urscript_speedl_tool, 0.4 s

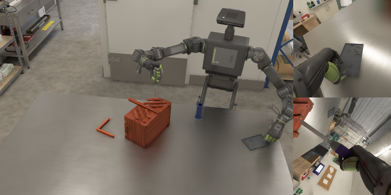R 74 921 1396, 8 15 -99, 99 12 10, 0, tips 35 63 103, 20 36 69, 5 35 69, -9 32 64, -21 38 54. L 761 1307 1322, -24 96 15, 51 0 86, 1, tips 18 -35 107, 19 -59 108, 7 -44 75, -10 -40 66, -21 -39 60. Base. Camera 2090, 1 60 80, 100 -1 0

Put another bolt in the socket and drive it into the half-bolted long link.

speedl(in_tool([0.000, 0.000, 0.000, 0.00, 0.00, 0.00]), a=5) # right
rq_move(255) # right
set_thumb([0.000, 0.000, 0.000]) # right
set_index([0.000, 0.000, 0.000]) # right
set_middle([0.000, 0.000, 0.000]) # right
set_ring([0.000, 0.000, 0.000]) # right
set_little([0.000, 0.000, 0.000]) # right
speedl(in_tool([0.011, -0.001, 0.012, 0.07, 0.01, -0.11]), a=5) # left
rq_move(252) # left
set_thumb([0.000, 0.000, 0.000]) # left
set_index([0.000, 0.000, 0.000]) # left
set_middle([0.000, 0.000, 0.000]) # left
set_ring([0.000, 0.000, 0.000]) # left
set_little([0.000, 0.000, 0.000]) # left
set_base([0.000, 0.000, 0.000])
